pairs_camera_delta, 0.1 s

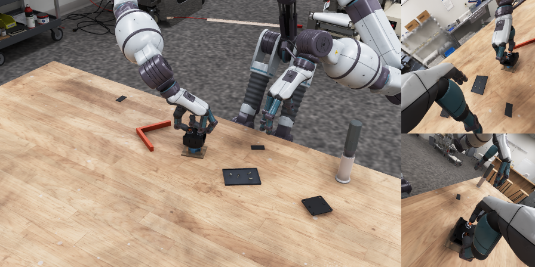R -20 -4 1537, -1 81 59, 97 15 -20, 27, tips 24 26 134, 25 90 136, 9 56 79. L 244 -49 1452, -3 83 56, 66 -40 64, 119, tips 21 14 152, 30 -130 154, 6 -130 154. Base. Camera 1699, 3 -83 -56

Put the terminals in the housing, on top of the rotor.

R: position x=+0 y=+3 z=+3 grip=-15 thumb thumb_x=+1 thumb_y=+14 thumb_z=-4 index index_x=+2 index_y=-14 index_z=-5 middle middle_x=+0 middle_y=+0 middle_z=+1 | L: index index_x=+0 index_y=+0 index_z=+0 middle middle_x=+0 middle_y=+0 middle_z=+0 | base forward=+0 left=+0 turn_left=+0.0
